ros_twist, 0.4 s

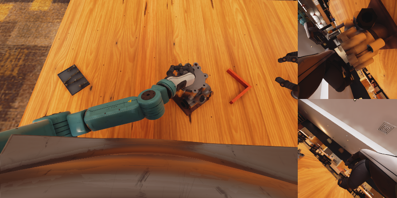R 394 -396 231, 72 27 -64, 60 23 77, 48, tips 15 16 124, 21 78 125, 4 79 125. L 455 -99 160, 96 2 -27, -3 100 -3, 0, tips 18 -38 106, 19 -53 108, 7 -44 66. Base. Head 3 66. Camera 122 3 594, 40 2 -92, 4 -100 0

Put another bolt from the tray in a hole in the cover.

right_twist: {linear: {x: 0.000, y: 0.000, z: 0.000}, angular: {x: 0.00, y: 0.00, z: 0.00}}
right_gripper: {position: 0.048}
right_thumb: {thumb_x: 0.000, thumb_y: 0.000, thumb_z: 0.000}
right_index: {index_x: 0.000, index_y: 0.000, index_z: 0.000}
right_middle: {middle_x: 0.000, middle_y: 0.000, middle_z: 0.000}
left_twist: {linear: {x: 0.001, y: 0.001, z: -0.018}, angular: {x: 0.00, y: 0.00, z: 0.00}}
left_gripper: {position: 0.000}
left_thumb: {thumb_x: 0.003, thumb_y: -0.015, thumb_z: -0.010}
left_index: {index_x: 0.003, index_y: 0.013, index_z: -0.010}
left_middle: {middle_x: 0.000, middle_y: 0.000, middle_z: -0.005}
cmd_vel: {linear: {x: 0.000, y: 0.000}, angular: {z: 0.000}}
head: {pan: 0.00, tilt: 0.00}
